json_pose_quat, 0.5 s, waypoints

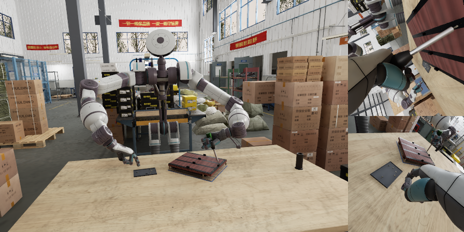R 666 -289 99, -1 0 -100, -26 97 0, 0, tips 44 95 117, 40 136 149, 8 50 80. L 621 181 190, 40 -89 -21, 92 38 13, 0, tips 47 -76 128, 29 -50 82, 8 -50 81. Base. Camera 1887 -155 630, -97 13 -19, 14 99 -3
{"right": {"position": [0.666, -0.289, 0.099], "rotation": [0.003, 0.129, -0.992, 0.002], "gripper": 0.000, "thumb": [0.044, 0.095, 0.117], "index": [0.040, 0.136, 0.149], "middle": [0.008, 0.050, 0.080]}, "left": {"position": [0.621, 0.181, 0.190], "rotation": [0.549, 0.465, 0.624, -0.305], "gripper": 0.000, "thumb": [0.047, -0.076, 0.128], "index": [0.029, -0.050, 0.082], "middle": [0.008, -0.050, 0.081]}, "base": [0.000, 0.000, 0.000]}

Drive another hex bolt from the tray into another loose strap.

{"right": {"index": [0.040, 0.137, 0.149]}, "left": {"position": [0.622, 0.182, 0.183], "rotation": [0.547, 0.467, 0.626, -0.303], "thumb": [0.046, -0.080, 0.126], "index": [0.030, -0.057, 0.073], "middle": [0.008, -0.058, 0.073]}}
